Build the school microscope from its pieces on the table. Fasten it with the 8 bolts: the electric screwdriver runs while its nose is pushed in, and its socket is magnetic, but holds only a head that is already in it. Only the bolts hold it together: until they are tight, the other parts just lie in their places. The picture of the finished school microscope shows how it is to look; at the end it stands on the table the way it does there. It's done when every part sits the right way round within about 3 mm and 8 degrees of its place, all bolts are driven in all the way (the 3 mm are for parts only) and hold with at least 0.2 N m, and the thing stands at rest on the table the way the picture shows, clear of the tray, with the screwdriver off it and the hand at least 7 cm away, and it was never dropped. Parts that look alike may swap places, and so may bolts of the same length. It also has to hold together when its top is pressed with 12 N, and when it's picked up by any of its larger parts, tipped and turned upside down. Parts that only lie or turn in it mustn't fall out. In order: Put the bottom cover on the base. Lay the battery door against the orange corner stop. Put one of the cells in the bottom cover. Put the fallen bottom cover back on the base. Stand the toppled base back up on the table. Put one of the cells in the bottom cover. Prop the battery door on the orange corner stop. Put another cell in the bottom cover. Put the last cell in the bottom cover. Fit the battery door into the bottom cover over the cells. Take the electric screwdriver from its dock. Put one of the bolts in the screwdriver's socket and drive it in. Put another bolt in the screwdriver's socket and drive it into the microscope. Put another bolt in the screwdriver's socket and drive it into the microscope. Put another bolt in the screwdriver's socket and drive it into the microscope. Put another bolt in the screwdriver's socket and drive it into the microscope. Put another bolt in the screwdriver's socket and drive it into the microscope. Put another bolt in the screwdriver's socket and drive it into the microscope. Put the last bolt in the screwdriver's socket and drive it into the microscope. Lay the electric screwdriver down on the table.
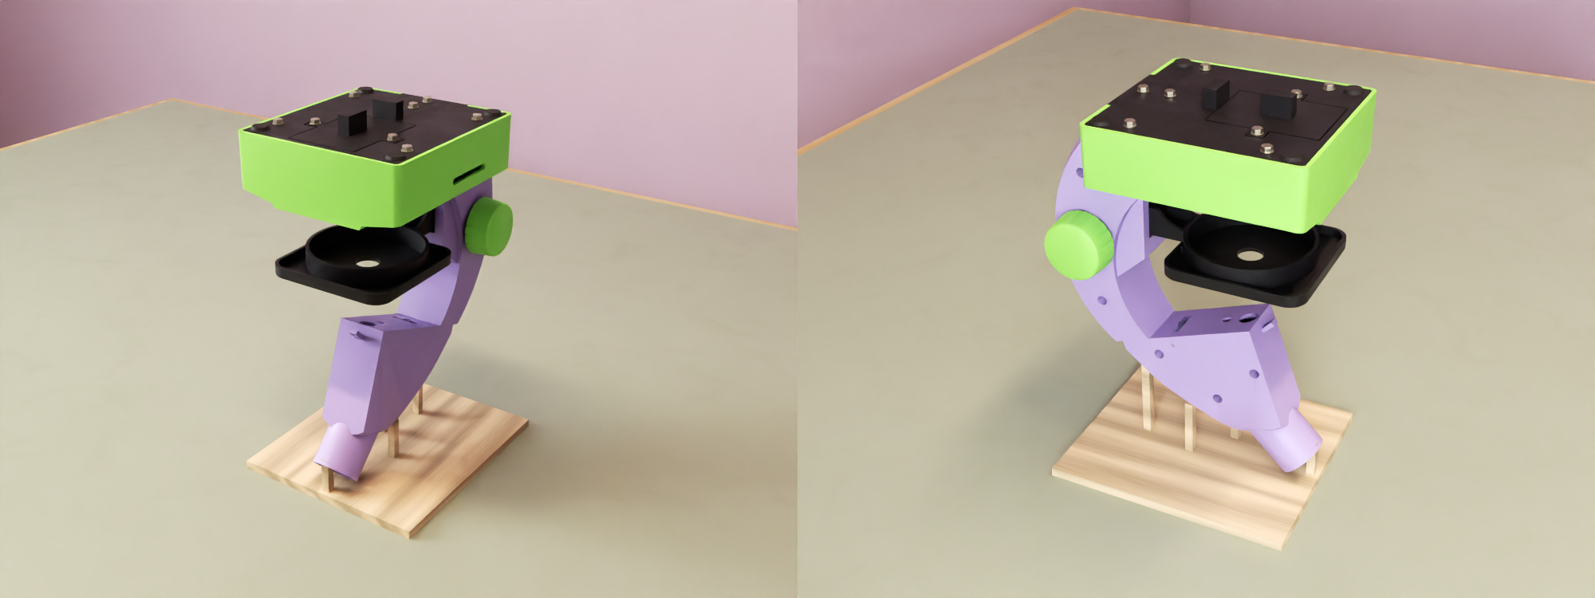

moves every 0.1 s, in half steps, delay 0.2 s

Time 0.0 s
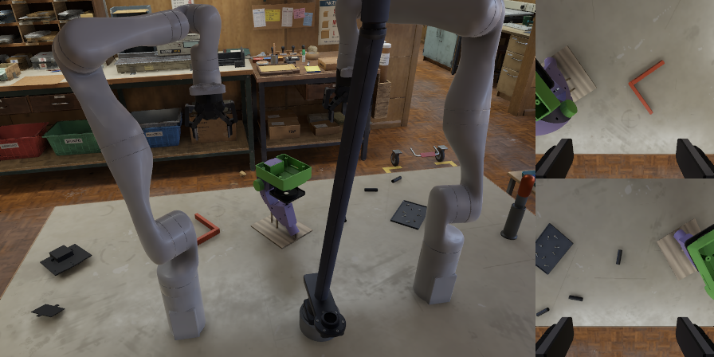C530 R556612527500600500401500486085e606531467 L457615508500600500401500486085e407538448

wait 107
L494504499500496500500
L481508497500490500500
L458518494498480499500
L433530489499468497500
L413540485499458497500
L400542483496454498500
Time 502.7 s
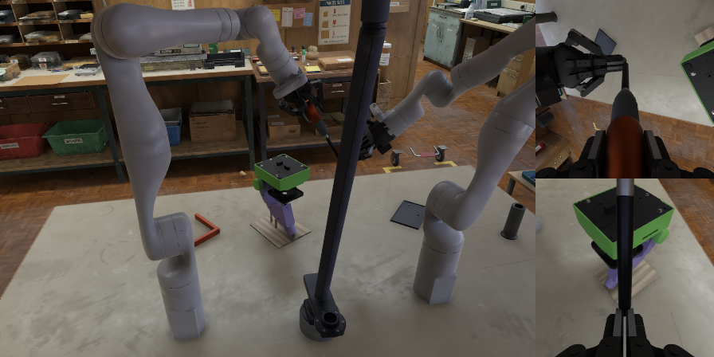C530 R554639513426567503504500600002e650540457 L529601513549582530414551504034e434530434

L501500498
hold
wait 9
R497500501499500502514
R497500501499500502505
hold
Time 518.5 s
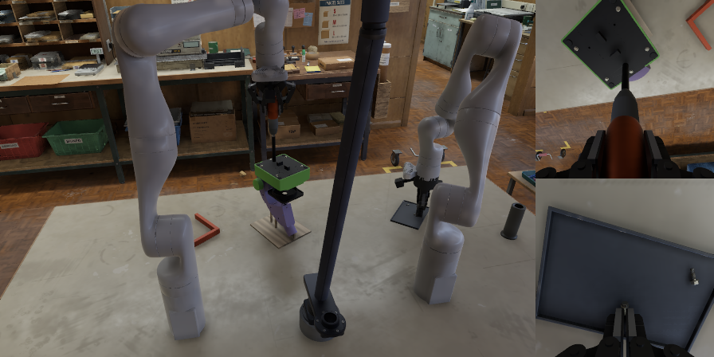C530 R626701529500600500532500595002e636549497 L501600521502594533400501505034e439531444

hold
hold
hold
hold
hold
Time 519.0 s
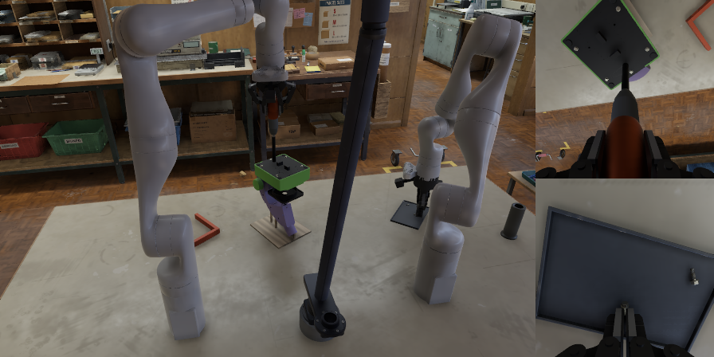C530 R626701529500600500532500595002e636549497 L501600521502594533400501504034e439531445

hold
hold
hold
hold
hold
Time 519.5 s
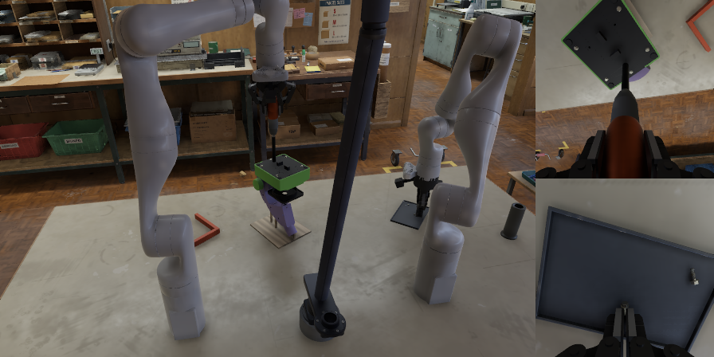C530 R626701529500600500532500595002e636549497 L501600521502594533400501504034e439531445

hold
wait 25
R501498498 L499516497
R501486498 L498510499498496499500
R497464501 L498502499498494499500
R485438499501500503500 L500498500498494499500
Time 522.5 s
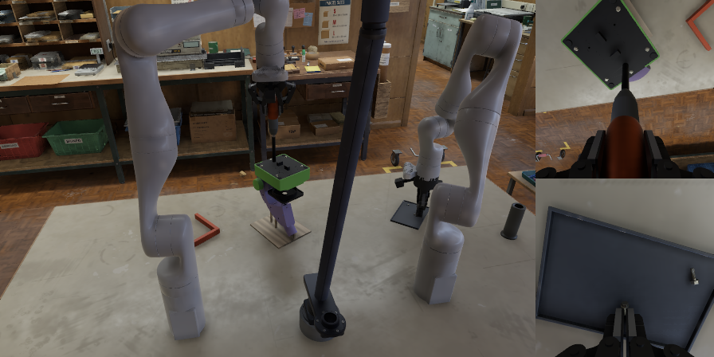C530 R626701528500600500532500595002e636549496 L501600521502594533400501504034e439531444

R465422493500498509500 L500498500
R440420484499492522500 L502494501
R423424482501488532500 L502488501
R415424480502490535500 L501478498500498500500
R414424479502490535500 L509466496500500496500
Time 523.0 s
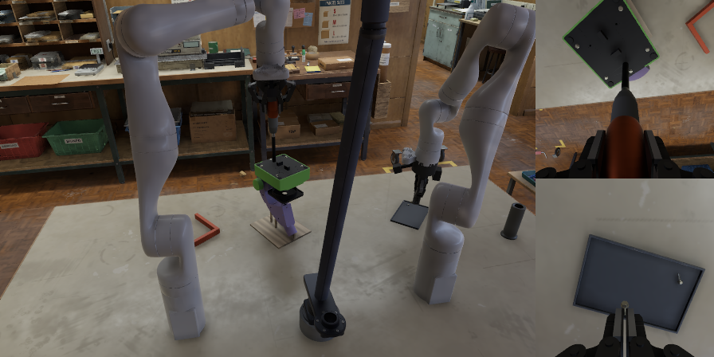C530 R617683526491600501528502596002e638540477 L500599521501595532400501501034e439532445

R414424479502490535500 L528462490501502485500
R414426479503490533500 L550462483501502473500
R415430480504490531500 L570476474502502462500
R419434477504490531500 L576494472500502457500
R421436478504492531500 L570506474498504456500e482492445
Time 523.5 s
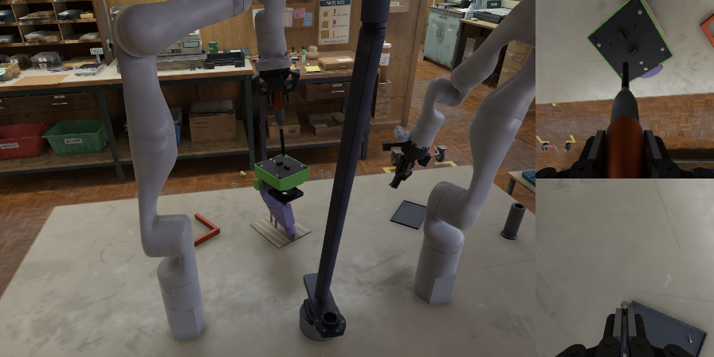C530 R594662520463593502518505598002e640536461 L508591519515593533401516501034e438530440

R420436480506492531500e521504466 L559512479499504459500e478496457
R415434480506492531500 L542518489499504468500
R410434477506492531500 L527518496499502477500
R410448482506492531500 L510512503498500487500
R415468489506494528500
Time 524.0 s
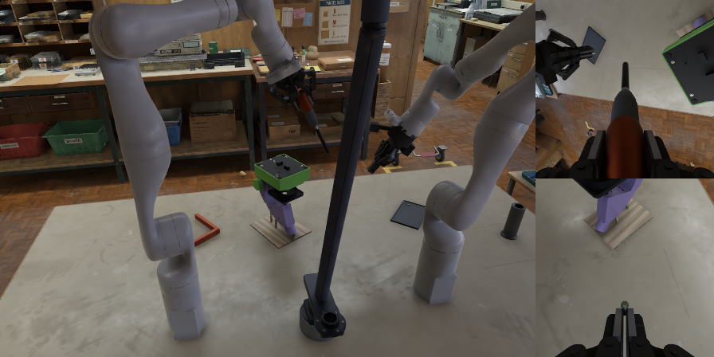C530 R572645515440580503509503599002e642535451 L524594513546583531412547504034e434529430

R436484498504496522500
R455494499503496515500
R477496501504498509500
R491498500 L500500500501500498500
hold
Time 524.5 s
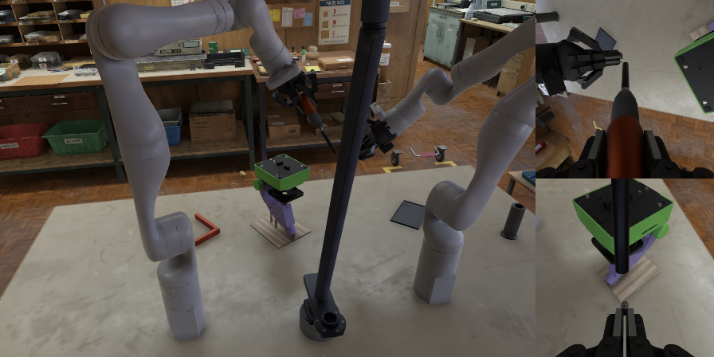C530 R555639513426568502504501600002e651540458 L525595513549582531414551504034e433529430

hold
hold
hold
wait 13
L504504500
L509510500
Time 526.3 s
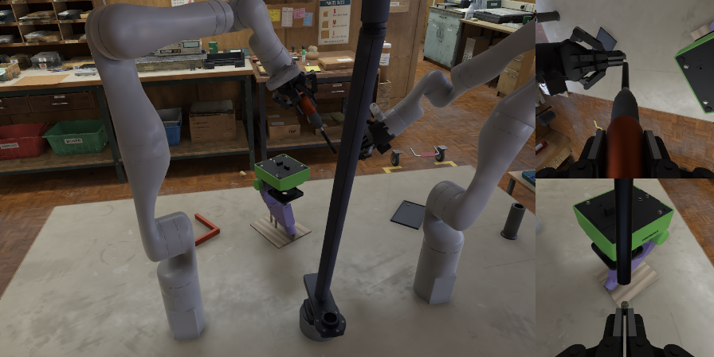C530 R554639513426567503504500600002e651540458 L525595513550581531414551504034e434529429

L512514499
L512516499
L509514500
L506508501
L504502502
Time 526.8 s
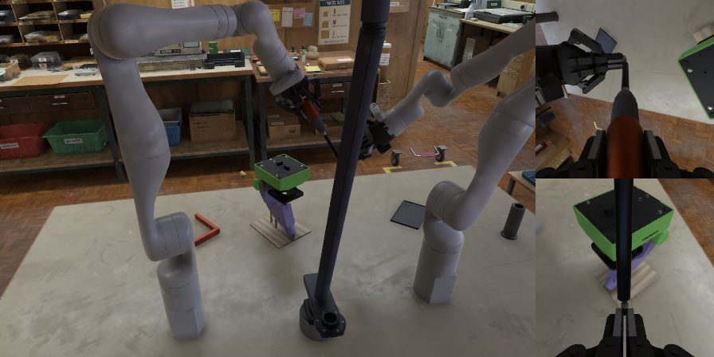C530 R554639513426567503504500600002e651540458 L528599513550581531414551504034e433529432

hold
R500498500 L499500502
L498502499
L499502497
hold
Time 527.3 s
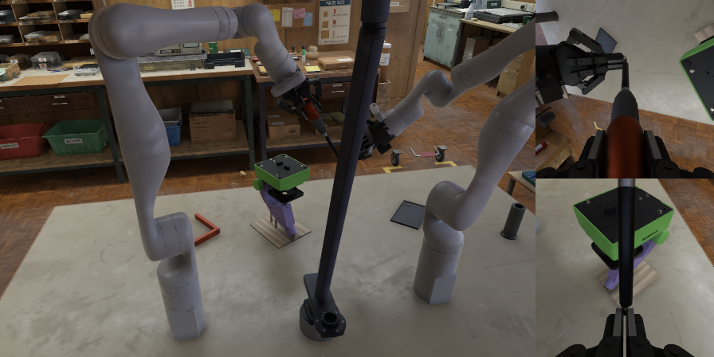C530 R554639513426567503504500600002e651540457 L528599514550581531414551504034e433530433

L502500496
L504500497
L504500500
hold
L501500503
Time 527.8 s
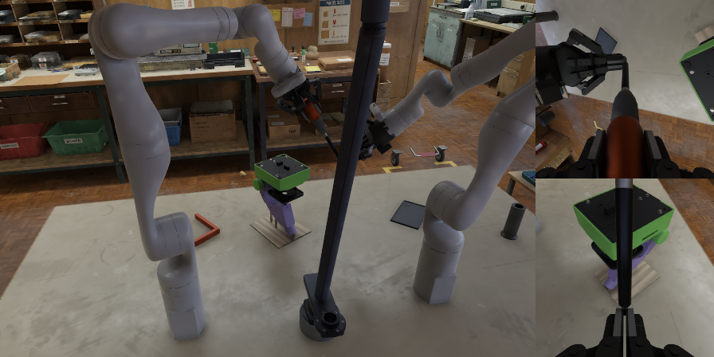C530 R554639513426567503504500600002e651540457 L528599513549581531414551504034e433529433

L499502502
L502504501
L503504499
hold
L501504498
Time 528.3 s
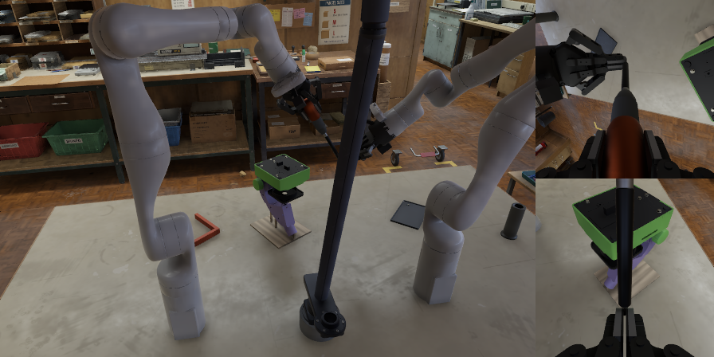C530 R554639513426567503504500600002e651540457 L528600514550581531414551504034e433530433

hold
hold
L503502499
hold
hold
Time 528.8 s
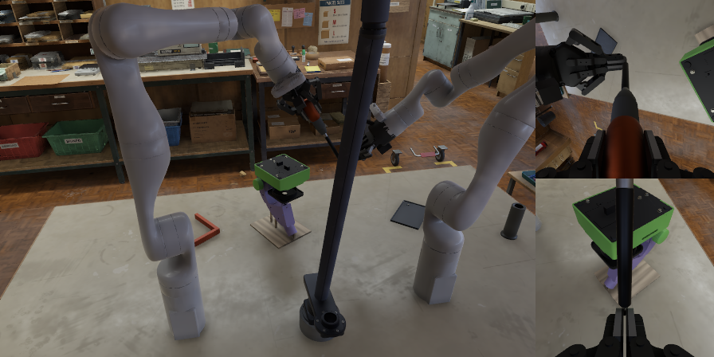C530 R554639513426567503504500600002e651540457 L528600514550581531414551504034e433530433

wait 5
L503504499
L504506500
L505510498
L505512498
L505510498
hold
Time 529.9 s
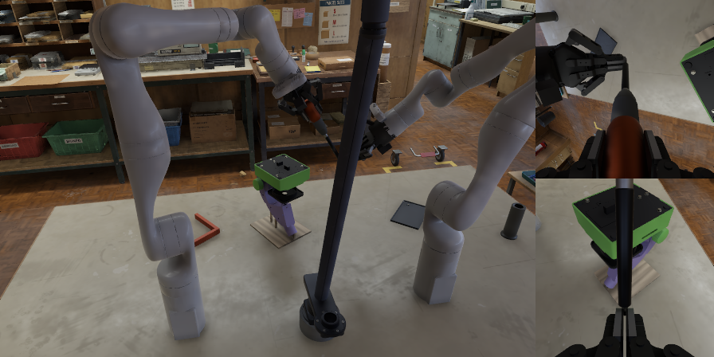C530 R555639513426568503504500600002e651540457 L529601513550581531414551504034e433530433

L503500499
L502494501
L500492500
L503494499
hold
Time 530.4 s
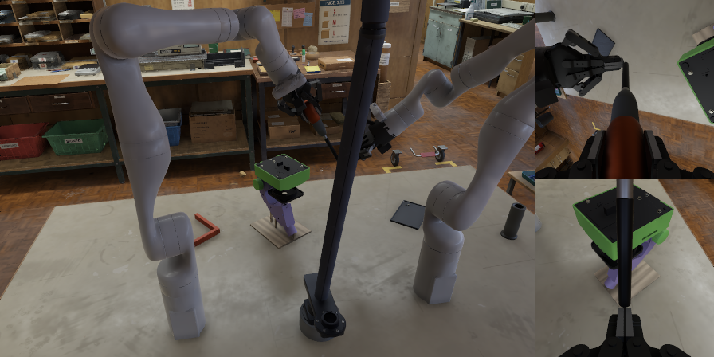C530 R554638513426567503504500600000e651540457 L528601513549582531414550504034e433530434

hold
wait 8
R498502499500500500514 L502498501
R498502499500500500505
hold
R500500500
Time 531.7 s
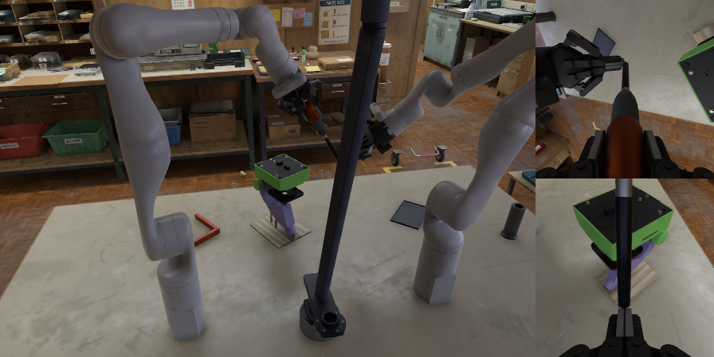C530 R554639513426567503504500600002e651540457 L528601513549582531414550504034e433530434

hold
hold
R502500501
R511496501 L495492502
R524492501498502499503 L488482501
R542496506489510499503 L478470499501500507500
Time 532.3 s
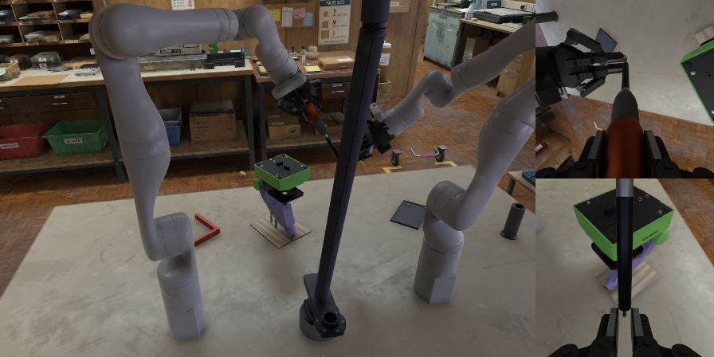C530 R554639513426567503504500600011e651540457 L528600513550581531414551504034e433530433

R552506512479518498503 L470464497500500516500
R548514516473526495494 L471468498503500524500
R535520514470528493500 L474480498504500531500e516504534
R528522515470530493500 L477486497502500535500
R531524519470532493500 L476488499503498538500
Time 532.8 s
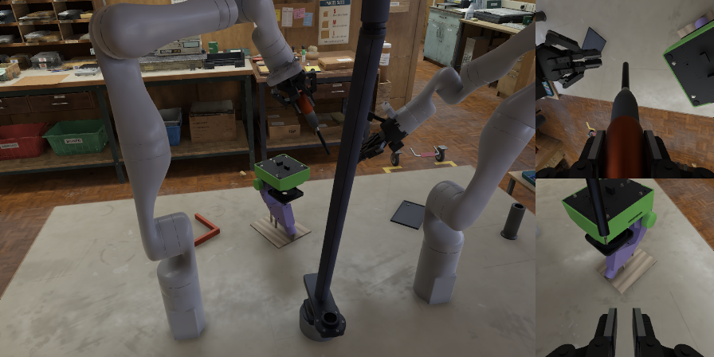C530 R566640515428570504519515597006e648538454 L522593513538587532408539505034e435530434

R533526520468534492500 L475492500502498539500
R536528521465536493500 L482498500501498537500
R538530522464540492500 L490506502500500530500
R540532523464542490500 L497508501501500519500
R537532520466542491500
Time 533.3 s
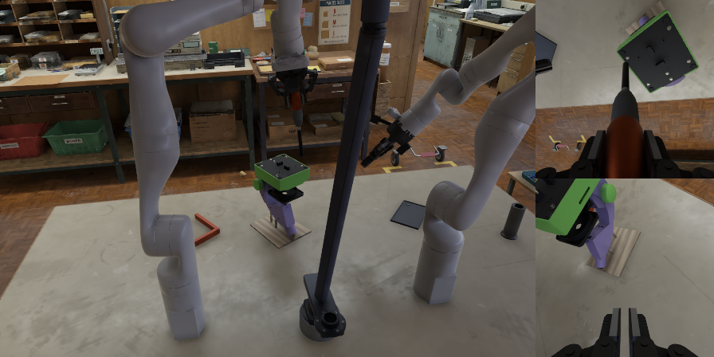C530 R575647521434575503549541577007e644537460 L516591513508594533400507504034e444533450

R538530522466544491500 L500500500
R538530522466544491500
R541530522469544490500
R541530522469544490500
R541530522469546490500
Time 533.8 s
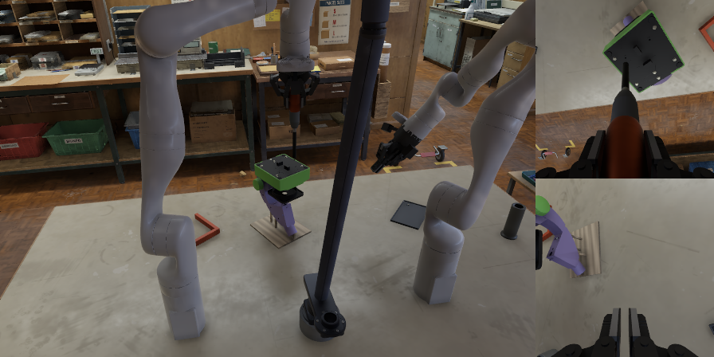C530 R585655526441580503576555534007e641538467 L516592513502594533400501504034e445533451

R539532521471546491500
R538530522472546492500
R541530522471548491500
R542530523472548489500
R542530523473548490500
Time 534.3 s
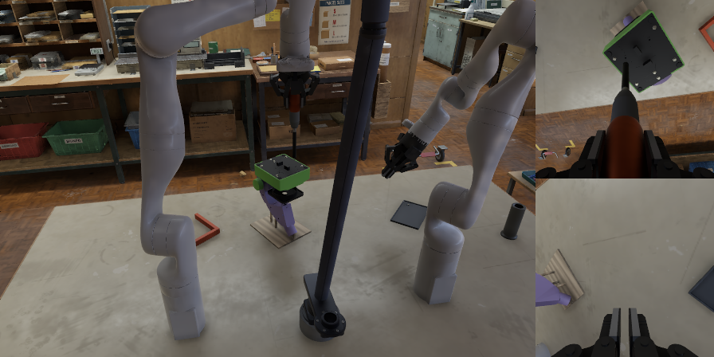C530 R596664532448585503584552483007e639540475 L516592513502594533400501504034e445533451

R540528523475548491500
R540530523475548491500
R538530522475548491500
R540532523478550491500
R540532523478550491500
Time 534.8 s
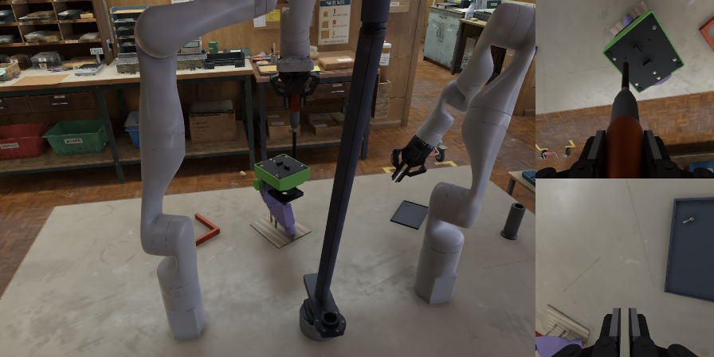C530 R607672538456590503568535436007e637542484 L516592513502594533400501504034e445533451

R536532521478552491500
R531534519480552491500
R524538515482550491500
R519542510482550491500
R512546507482552491500
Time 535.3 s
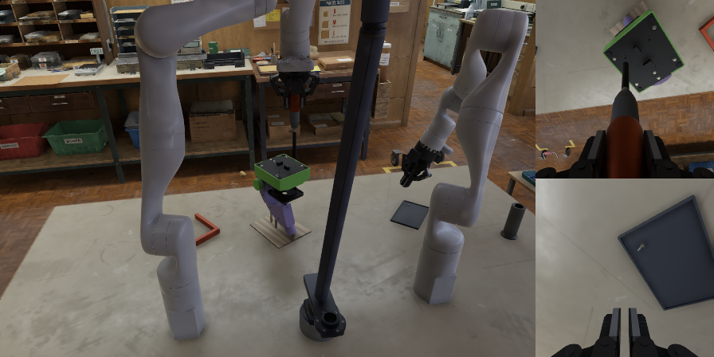C530 R617681544464593503530515406007e633546494 L516592513502594533400501504034e445533451

R509544505484546492500
R504536502488536493500e487514525
R503522499494524494500
R498510499
hold
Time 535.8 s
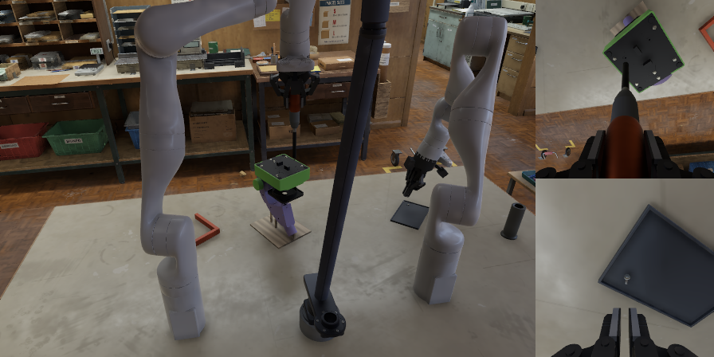C530 R619692546472596503491500400007e629550501 L516592513502594533400501504034e445533451

hold
hold
hold
hold
hold
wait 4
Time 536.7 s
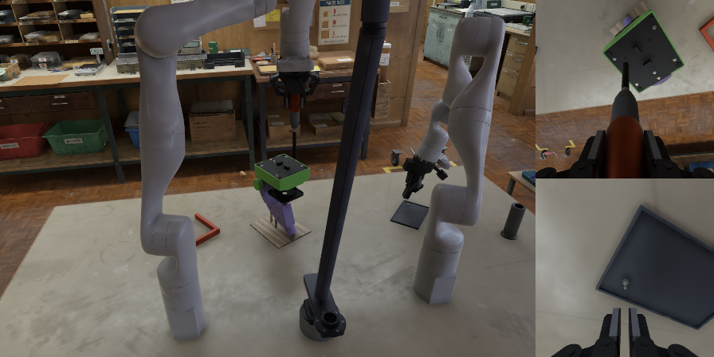C530 R619692545473596503489500401007e629550501 L516592513502594533400501504034e445533451

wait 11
L500500500
R500508500 L499508497
R500520500 L500518496
R498530499499498502500 L499520497
R499534502 L498518499
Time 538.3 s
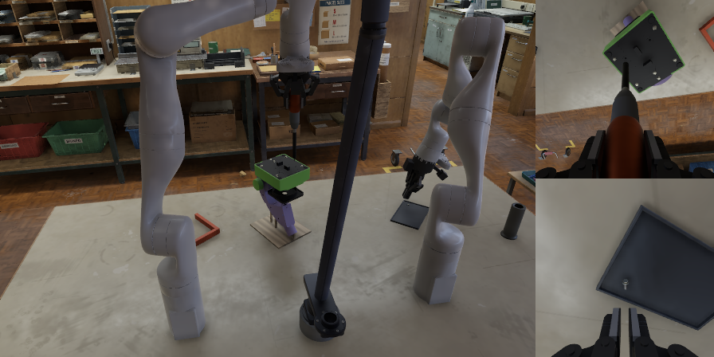C530 R619694546473596503489500401007e629551503 L516594512502594533400501504034e445533451

R500532500 L499510502
R500522500 L499502502
R500510500
R500506500500500500495 L498498499
hold
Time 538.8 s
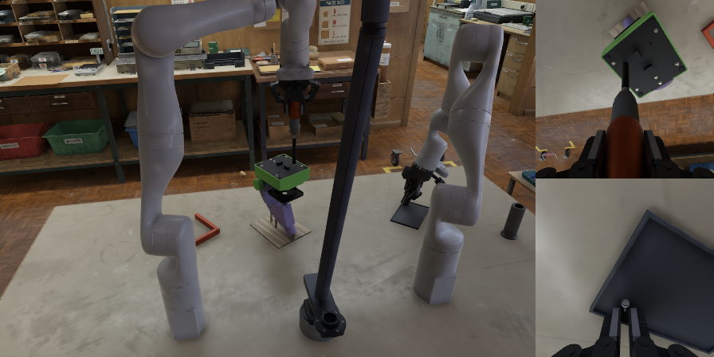C530 R619700546472596503490500401007e632555507 L516597512502594533400501504034e444533450

L502498496499500502500
hold
L504500500
L503500504
L500498504
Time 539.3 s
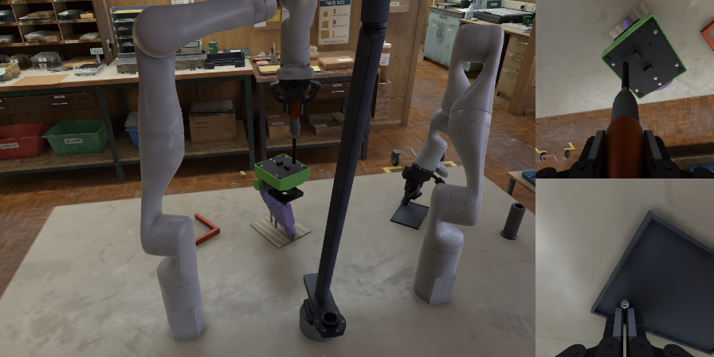C530 R619700546472596503490500401002e632555507 L516597512502594533400500504034e445533451

L495498502
hold
L500500496
L502504496
hold
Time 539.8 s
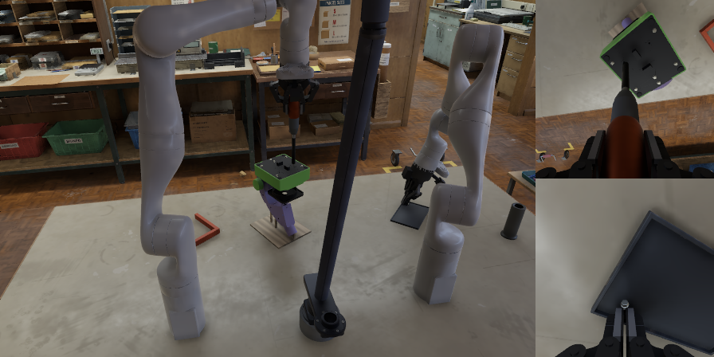C530 R619700546472596503490500401002e632555507 L516597513502594533400501504034e445533451

hold
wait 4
R499504497
R499494497 L502502501
R499480497 L503500499
R493454496 L503500499
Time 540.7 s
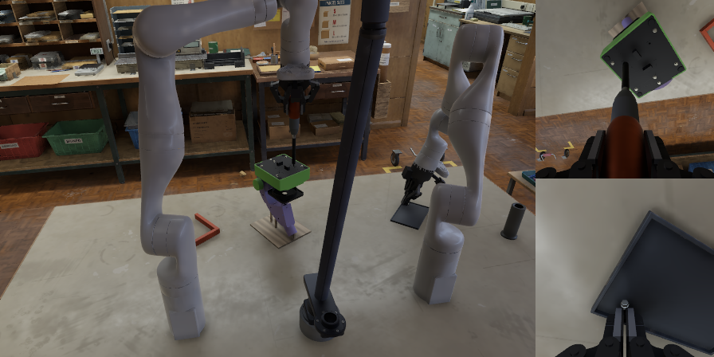C530 R619700546472596503490500401002e632554506 L516597512502594534400500504034e445533451

R487434491501498498500 L502500501
R478438486506478501500e487460448
R473454483514452503500 L498500499
R469464481516438504500
R465462481519440503500 L502500496
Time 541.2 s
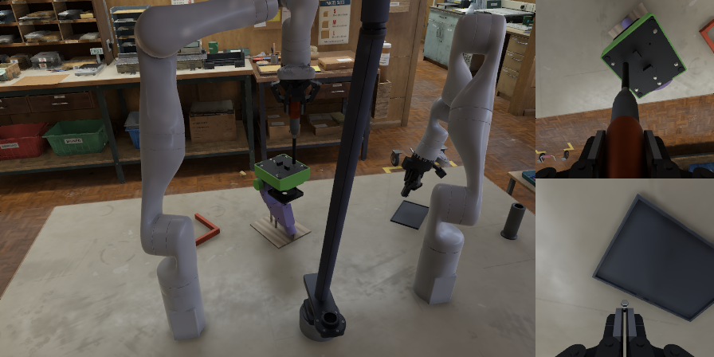C530 R616688543472596503501504400002e629546496 L516597512501594533400500504034e445533451

R461464479518444505500
R461466479518448505500 L504500500
R462466478518448505500 L504500505
R463466476519448503500 L502500505
R462462478519448503500 L498500504
